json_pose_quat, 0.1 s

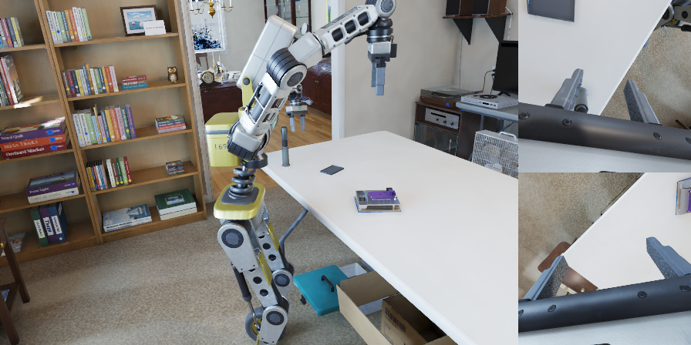R 442 -232 1368, 0 0 -100, 0 100 0, 110. L 143 655 1001, 6 -25 -97, -67 -73 15, 58. Base. Camera 316 -1383 1580, -18 91 -37, 98 16 -8
{"right": {"position": [0.442, -0.232, 1.368], "rotation": [0.001, 0.000, -1.000, -0.002], "gripper": 0.110}, "left": {"position": [0.143, 0.655, 1.001], "rotation": [0.109, 0.926, -0.354, 0.073], "gripper": 0.058}, "base": [0.000, 0.000, 0.000]}

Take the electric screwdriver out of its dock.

{"right": {"position": [0.442, -0.232, 1.367]}, "left": {"position": [0.107, 0.692, 1.014], "rotation": [0.065, 0.942, -0.326, 0.039]}}
